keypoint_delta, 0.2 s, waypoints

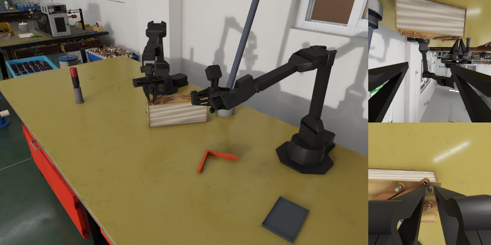R -145 521 1097, 0 100 -2, -95 0 -32, 13. L 66 427 955, -39 28 88, -91 -1 -41, 66. Camera 664, 0 50 86, 100 -1 0

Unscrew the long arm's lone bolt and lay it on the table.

R500499500506500503497500500 L499500500501503501501500501
